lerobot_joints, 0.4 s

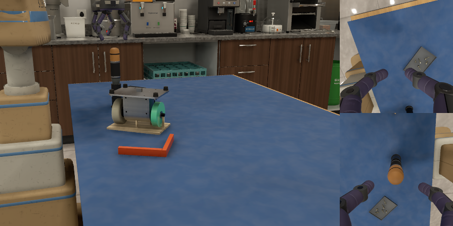R joints 121 -2 -107 94 -70 28 14, 353 -49 1038, 0 0 -100, -99 12 0, 71, tips 0 -44 146, 0 43 147. L joints 130 48 -125 113 -76 21 -40, 360 350 1030, 1 0 -100, 98 -17 1, 26, tips 0 22 146, 0 -21 147. Torso joints 532. Base. Camera 158 -1474 1139, 27 92 -27, 96 -28 0
{"right_j1.pos": 120.8, "right_j2.pos": -1.5, "right_j3.pos": -106.7, "right_j4.pos": 94.4, "right_j5.pos": -70.0, "right_j6.pos": 28.2, "right_j7.pos": 13.6, "right_grip.pos": 56, "right_thumb_x.pos": 0.0, "right_thumb_y.pos": -43.9, "right_thumb_z.pos": 146.4, "right_index_x.pos": 0.0, "right_index_y.pos": 43.4, "right_index_z.pos": 147.0, "left_j1.pos": 130.0, "left_j2.pos": 47.8, "left_j3.pos": -124.8, "left_j4.pos": 113.3, "left_j5.pos": -76.3, "left_j6.pos": 21.0, "left_j7.pos": -39.7, "left_grip.pos": 21, "left_thumb_x.pos": 0.0, "left_thumb_y.pos": 21.7, "left_thumb_z.pos": 146.2, "left_index_x.pos": 0.0, "left_index_y.pos": -21.1, "left_index_z.pos": 146.9, "t1.pos": 531.8, "forward.pos": 0.0, "left.pos": 0.0, "turn_left.pos": 0.0}

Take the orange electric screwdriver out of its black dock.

{"right_j1.pos": 113.9, "right_j2.pos": -3.1, "right_j3.pos": -110.3, "right_j4.pos": 93.4, "right_j5.pos": -67.0, "right_j6.pos": 21.4, "right_j7.pos": 13.8, "right_grip.pos": 57, "right_thumb_x.pos": 0.0, "right_thumb_y.pos": -44.1, "right_thumb_z.pos": 146.4, "right_index_x.pos": 0.0, "right_index_y.pos": 43.8, "right_index_z.pos": 147.0, "left_j1.pos": 130.0, "left_j2.pos": 47.7, "left_j3.pos": -124.8, "left_j4.pos": 113.4, "left_j5.pos": -76.3, "left_j6.pos": 20.9, "left_j7.pos": -39.5, "left_grip.pos": 21, "left_thumb_x.pos": 0.0, "left_thumb_y.pos": 21.7, "left_thumb_z.pos": 146.2, "left_index_x.pos": 0.0, "left_index_y.pos": -21.1, "left_index_z.pos": 146.9, "t1.pos": 531.8, "forward.pos": 0.0, "left.pos": 0.0, "turn_left.pos": 0.0}
